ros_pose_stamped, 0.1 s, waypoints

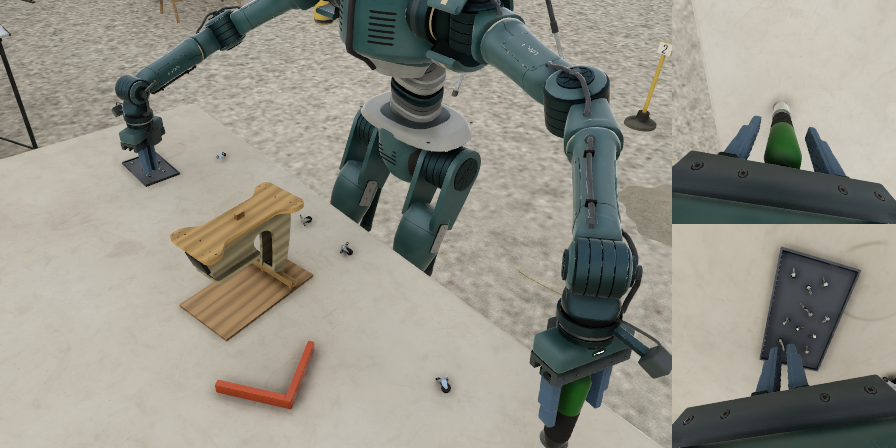R 498 -385 34, 0 0 -100, -88 -48 0, 10. L 391 740 178, 3 14 -99, 97 -26 0, 62. Base. Camera 902 918 800, -49 -64 -60, -79 61 0
right_pose: {position: {x: 0.4984, y: -0.3851, z: 0.0335}, orientation: {x: -0.860, y: 0.510, z: 0.001, w: 0.001}}
right_gripper: {position: 0.0099}
left_pose: {position: {x: 0.3908, y: 0.7401, z: 0.1779}, orientation: {x: -0.792, y: -0.606, z: -0.055, w: 0.044}}
left_gripper: {position: 0.0622}
base: {forward: 0.0000, left: 0.0000, turn_left: 0.000}

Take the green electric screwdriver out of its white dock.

right_pose: {position: {x: 0.4982, y: -0.3846, z: 0.0338}, orientation: {x: -0.859, y: 0.511, z: 0.001, w: 0.001}}
left_pose: {position: {x: 0.3904, y: 0.7396, z: 0.1784}, orientation: {x: -0.794, y: -0.604, z: -0.055, w: 0.043}}
base: {forward: 0.0001, left: -0.0004, turn_left: 0.000}
